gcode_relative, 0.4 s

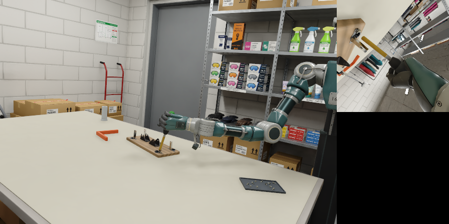R 540 -671 168, -18 -98 12, 98 -19 -5, 0, tips 35 64 103, 20 38 67, 6 36 67, -9 33 63, -22 32 60. Base. Camera 1483 64 420, -79 -58 -18, -60 79 9

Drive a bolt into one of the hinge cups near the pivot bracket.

G91 G1 X3.8 Y-15.3 Z-9.1 A8.8 B1.7 C0.1 S0.0
